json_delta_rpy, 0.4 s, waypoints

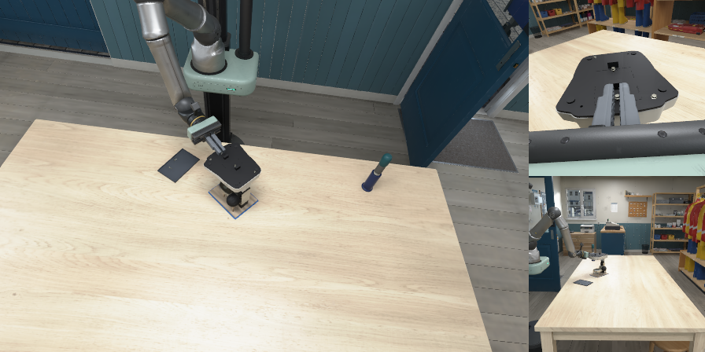R 564 131 976, 71 68 -18, 70 -72 0, 6. Base. Camera 1221 251 1788, -57 4 -82, -7 99 9

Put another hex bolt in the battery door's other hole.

{"arm": {"position": {"x": 0.0, "y": 0.0, "z": -1.0}, "grip": 0.18}, "base": {"forward": 0.0, "left": 0.1, "turn_left": 0.0}}
